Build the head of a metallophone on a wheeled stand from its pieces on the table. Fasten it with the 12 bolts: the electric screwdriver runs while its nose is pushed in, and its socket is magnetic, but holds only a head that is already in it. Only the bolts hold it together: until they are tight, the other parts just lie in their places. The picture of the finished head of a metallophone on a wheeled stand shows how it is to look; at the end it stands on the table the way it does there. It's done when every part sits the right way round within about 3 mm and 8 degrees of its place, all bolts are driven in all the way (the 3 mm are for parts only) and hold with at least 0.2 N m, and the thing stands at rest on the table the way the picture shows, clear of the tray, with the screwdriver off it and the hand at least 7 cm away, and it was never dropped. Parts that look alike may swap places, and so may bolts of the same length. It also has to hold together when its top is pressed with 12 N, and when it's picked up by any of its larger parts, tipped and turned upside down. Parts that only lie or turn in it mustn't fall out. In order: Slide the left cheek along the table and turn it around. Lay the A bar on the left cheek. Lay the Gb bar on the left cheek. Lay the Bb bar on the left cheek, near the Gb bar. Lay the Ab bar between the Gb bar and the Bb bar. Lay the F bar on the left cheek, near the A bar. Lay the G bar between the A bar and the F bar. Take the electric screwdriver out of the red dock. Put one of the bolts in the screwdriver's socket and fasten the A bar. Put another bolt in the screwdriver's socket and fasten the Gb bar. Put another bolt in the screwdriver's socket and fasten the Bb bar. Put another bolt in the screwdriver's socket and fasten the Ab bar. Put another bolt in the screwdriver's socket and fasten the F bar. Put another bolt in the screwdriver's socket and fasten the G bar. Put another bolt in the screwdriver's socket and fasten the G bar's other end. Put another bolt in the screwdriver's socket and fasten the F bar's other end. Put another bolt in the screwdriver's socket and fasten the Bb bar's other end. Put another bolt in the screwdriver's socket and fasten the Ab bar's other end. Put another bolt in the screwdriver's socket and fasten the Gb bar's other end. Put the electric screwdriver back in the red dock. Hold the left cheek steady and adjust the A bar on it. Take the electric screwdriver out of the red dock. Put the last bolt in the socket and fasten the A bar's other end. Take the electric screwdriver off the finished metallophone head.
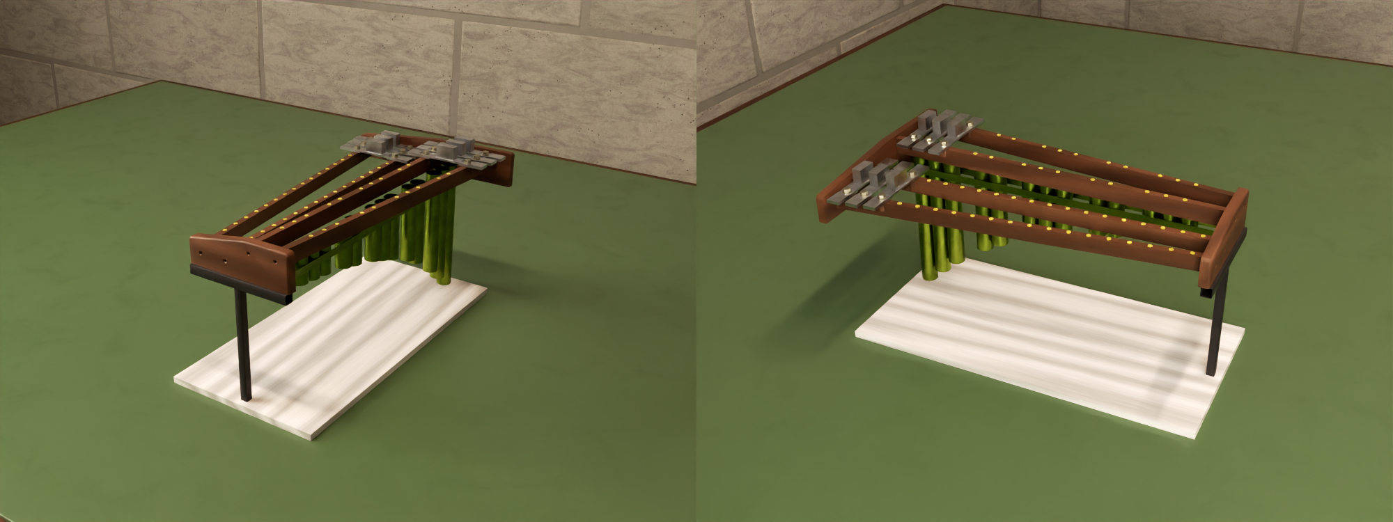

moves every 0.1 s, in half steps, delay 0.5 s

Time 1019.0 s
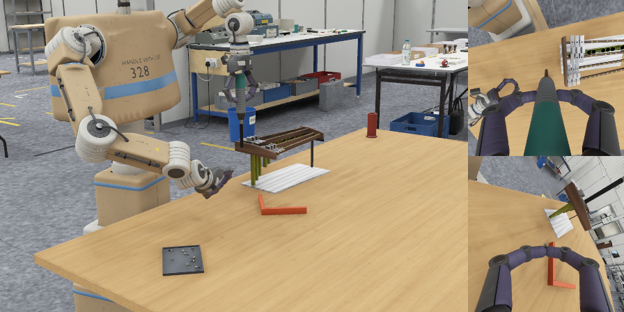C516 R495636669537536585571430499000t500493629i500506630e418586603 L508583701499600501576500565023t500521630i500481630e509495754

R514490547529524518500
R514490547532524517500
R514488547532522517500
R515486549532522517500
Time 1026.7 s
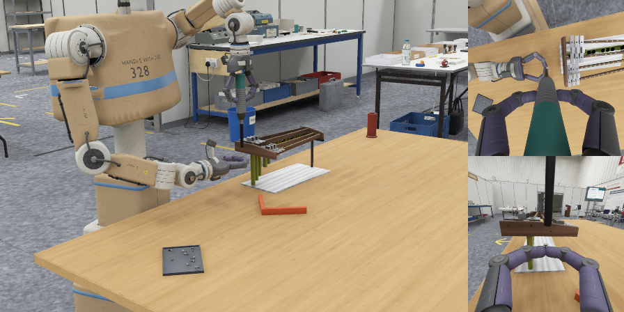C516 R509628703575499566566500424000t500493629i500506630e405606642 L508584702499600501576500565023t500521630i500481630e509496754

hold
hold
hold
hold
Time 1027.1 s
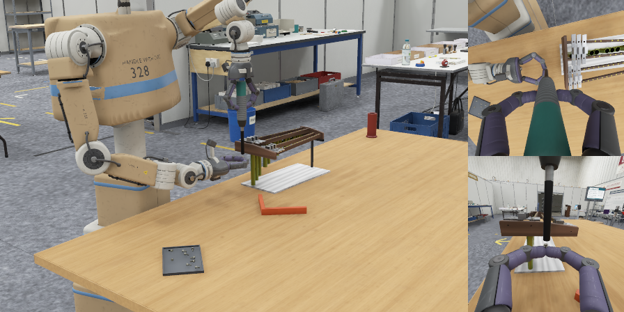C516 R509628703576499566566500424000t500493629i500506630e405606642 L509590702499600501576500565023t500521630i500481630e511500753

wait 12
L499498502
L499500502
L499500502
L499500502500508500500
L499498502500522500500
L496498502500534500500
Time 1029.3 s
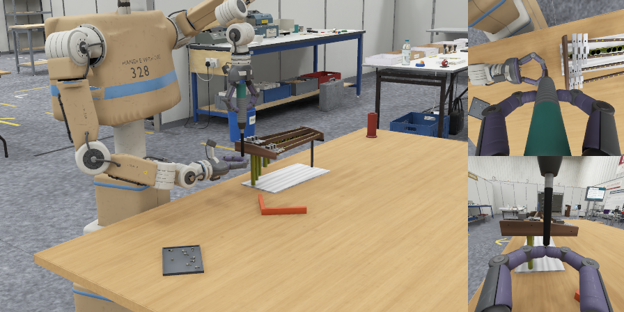C516 R509628703576499566566500424000t500493629i500506630e405606642 L509591702499600501581500559023t500521630i500481630e511500753

L499498502500540500500
L497496500500540500500
L496496502500540500500
L496496502500540500500
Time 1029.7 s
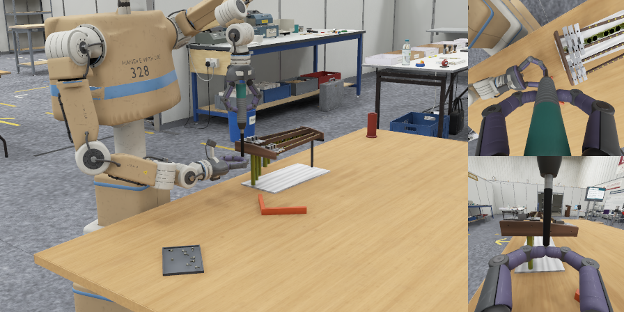C516 R509628703576499566566500424000t500492629i500506630e405606642 L508590702500600501593500537023t500521630i500481630e510498753

L497498500500538500500
L497496500498538499500
L496496502498540499500
L498496503500540500500
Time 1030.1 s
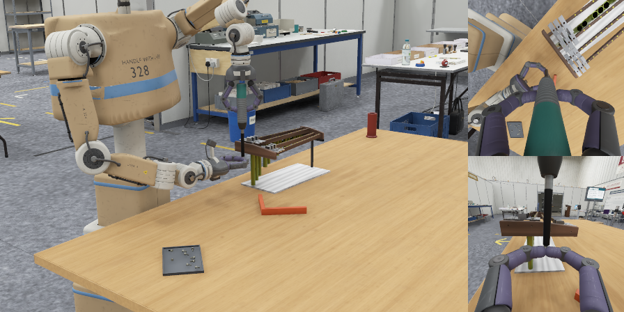C516 R509628703576499566566499424000t500492630i500506630e405606642 L508591702500600501600500508023t500521630i500481630e509497752

L499496502500540500500e491490495
L497494500500540500500
L497494500500540500500
L497496500500532500500
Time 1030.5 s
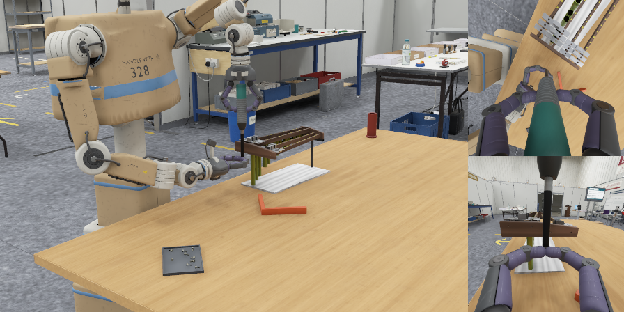C516 R509628703576499566566500424000t500492630i500506630e405606642 L508591702501600501597500475023t500521630i500481630e508496752

Lt500487494
hold
Ri500492495 L499494502498500499500
hold
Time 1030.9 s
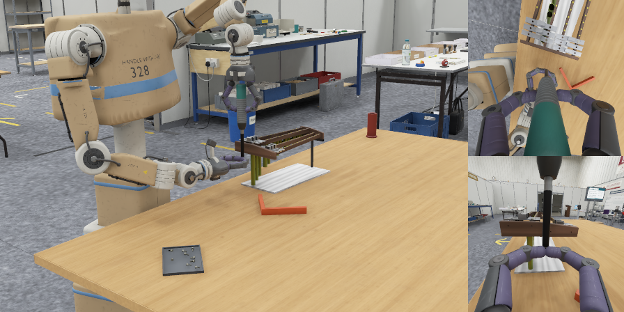C516 R509628703576499566566499424000t500492630i500506630e405606642 L508591702500600501587500451023t500521630i500481630e507494751

Lt500487493
hold
hold
Rt500506496
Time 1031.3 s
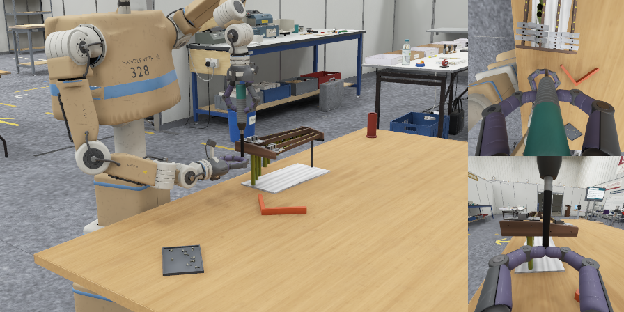C516 R509628703576499566566500424000t500492630i500506630e405606642 L508591702501600501581500442023t500522630i500481630e507494751

hold
hold
L497496500
Rt500503498i500495497
Rt500501500i500499500
Rt500498500i500502500
Rt500496500i500504500
Rt500494500i500507500
Rt500496500
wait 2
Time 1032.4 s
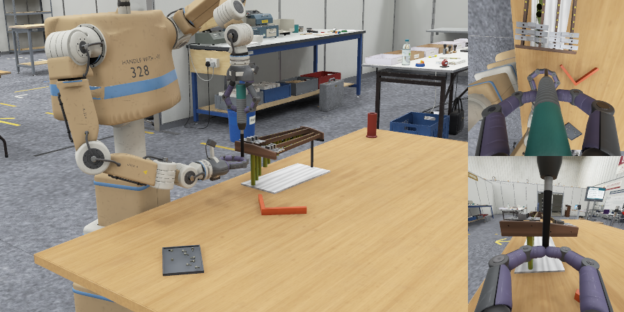C516 R509628703576499566566500424000t500492630i500506630e405606642 L508591702501600500581499442023t500522630i500481630e507494751

hold
hold
L499494502
L499492502
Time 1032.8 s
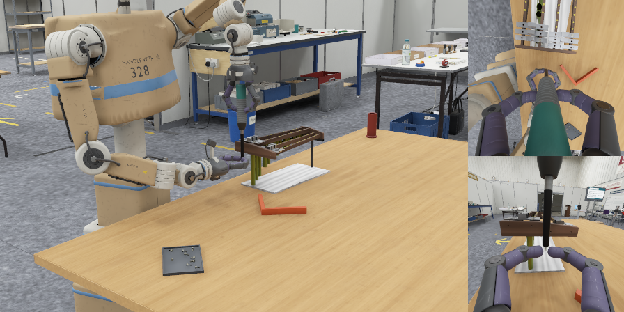C516 R509628703575499566566500424008t500487630i500512630e405606642 L508591702501600500581499442023t500522630i500481630e507494751

L499488502
L498484503
L498480503
L497474500
L498470499
L498468499
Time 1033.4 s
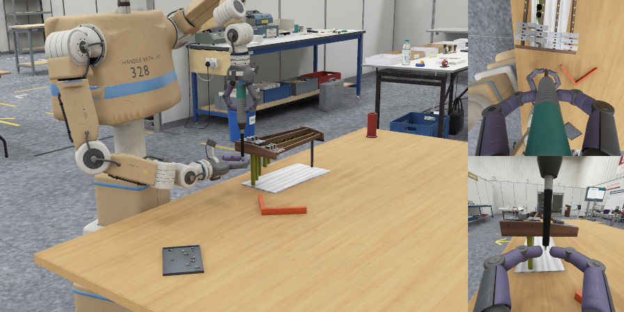C516 R509628703575499566566500424009t500487630i500513630e405606642 L508590702501600500581499442023t500522630i500481630e506493752

L497472500
hold
hold
hold
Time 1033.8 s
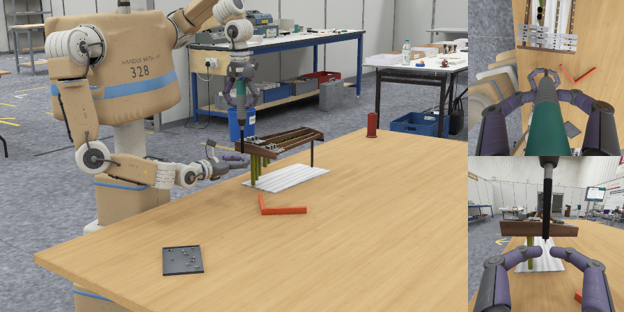C516 R509628703575499566566500425009t500487630i500513630e405606642 L508586702501600500581499442023t500522630i500481630e505491753

hold
hold
hold
hold
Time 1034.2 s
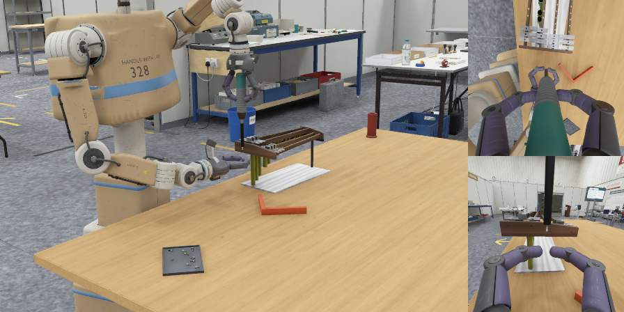C516 R509628703575499566566500424009t500487630i500513630e405606642 L508583702501600500581499442023t500522630i500481630e504489754

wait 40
L499486502500490500500
L499470502500472500500
L504460511500454500500
L515460527500440500500
R499498502e505498491 L518470532500448500500
Re509496479 L510484520500474500500
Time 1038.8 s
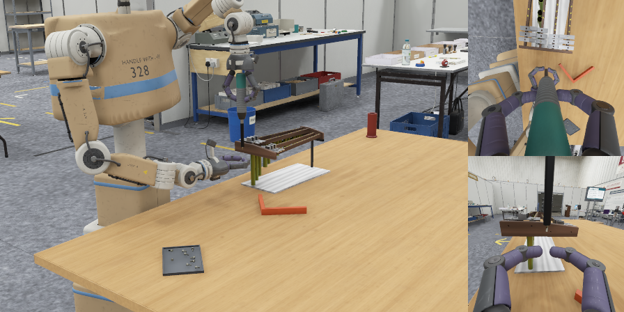C516 R509628703575499566566500424009t500487630i500513630e405606642 L508582702501600500583500444023t500522630i500481630e504489754

Re512494471
Re513492470
R497478500492504504500e499494472 L506496515502480501500
R496446502480510512500 L522494540502450501500e511502531
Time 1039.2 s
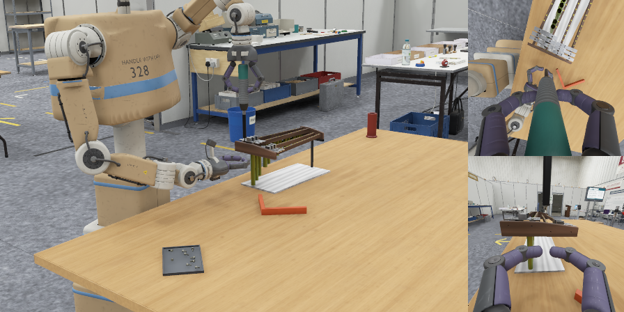C516 R509628703575499566566499425009t500487630i500513630e406606642 L511575706501600500597499477023t500522630i500481630e505487760

R504418508474518520500 L533494559500430500500
R517404513472526526500 L537496564501424498500
R542422520478532531500 L535498563500424500500
R569460525486536532500 L533500559500428500500
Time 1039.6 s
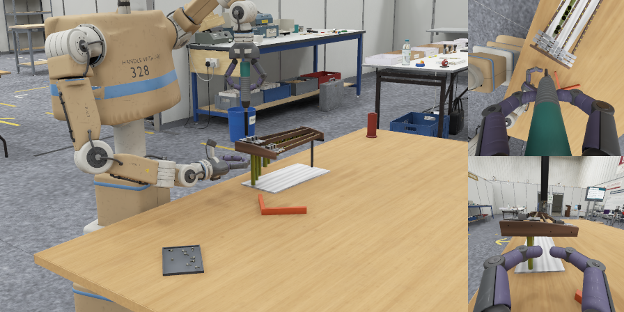C516 R509627703576501565565499424009t500487630i500513630e407605636 L512575708500600501599500485023t500522630i500481630e505487761

R568494527494530528500e571486588 L526508548501436498500e512512537
R542520520497522523500e554484552 L514520528501448498500
R517522508499514514500 L503524510501466498500
R504512501 L497524500
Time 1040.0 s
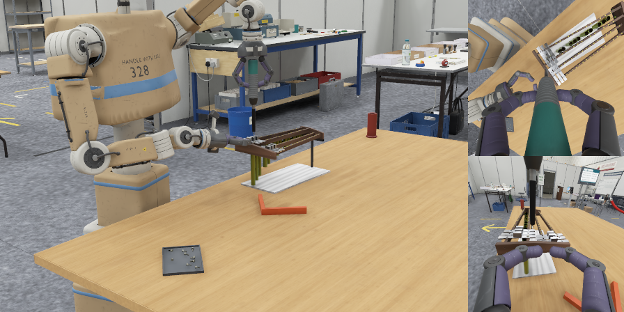C516 R516610706584529546549495413009t500487630i500513630e408606641 L521575722500600500590500544023t500522630i500481630e509489773

L495514496500498500500
R497498500
L497496500500500500500
hold
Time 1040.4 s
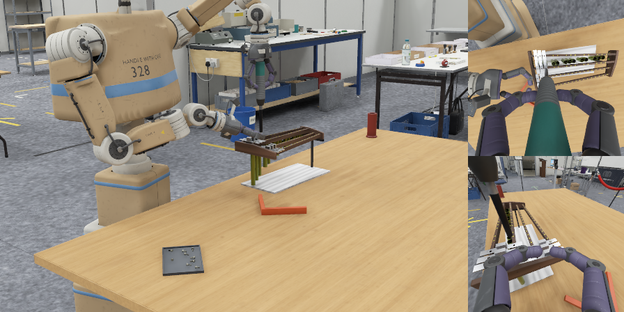C516 R524613709585542534537500407009t500487630i500513630e418603654 L524580728500600501571499571023t500522630i500481630e512493778

hold
hold
hold
hold
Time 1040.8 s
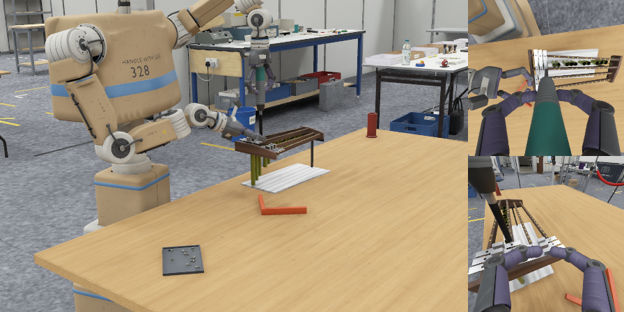C516 R524613709585542533537499407009t500487630i500513630e418603654 L524581728500600501571500571023t500522630i500481630e513494778

L496496499
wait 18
L497496498
L495496494
L495496494
hold
L497498498
L497502500
hold
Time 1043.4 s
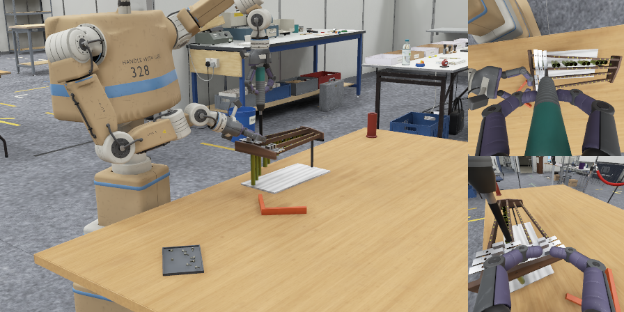C516 R524613709585542533537499407009t500487630i500513630e418603654 L524582727500600501571500571023t500522630i500481630e513494778

hold
L497496498
hold
hold
